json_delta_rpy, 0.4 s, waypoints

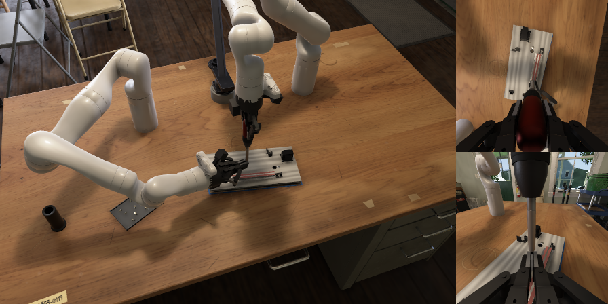R 427 -74 92, -25 93 -27, 97 26 0, 2. L 421 -53 253, 0 2 -100, 100 0 0, 32. Camera 1155 -357 1109, -60 20 -77, 31 95 0

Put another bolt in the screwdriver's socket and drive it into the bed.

{"right": {"position": {"x": -0.1, "y": 0.0, "z": 0.2}, "grip": 0.00}, "left": {"position": {"x": 0.9, "y": 2.0, "z": 0.4}, "rotation": {"roll": 0.0, "pitch": 0.0, "yaw": -0.3}, "grip": 0.00}}
